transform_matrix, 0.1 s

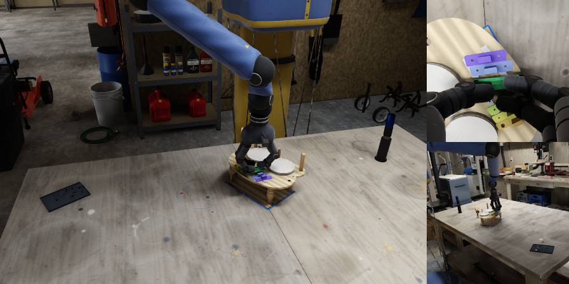R 662 -327 113, 0 0 -100, -10 -99 0, 5, tips 0 -16 158, 15 16 160, -15 8 159. Base. Camera 1607 -702 793, -84 20 -50, 23 97 0
matrix: 0.995 -0.105 0.000 0.662 -0.105 -0.995 -0.001 -0.327 0.000 0.001 -1.000 0.113; gripper: 0.005; thumb: 0.000 -0.016 0.158; index: 0.015 0.016 0.160; middle: -0.015 0.008 0.159
base: 0.000 0.000 0.000

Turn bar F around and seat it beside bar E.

matrix: 0.994 -0.113 -0.001 0.663 -0.113 -0.994 0.000 -0.327 -0.001 0.000 -1.000 0.116; gripper: 0.000; thumb: 0.000 -0.014 0.157; index: 0.015 0.012 0.159
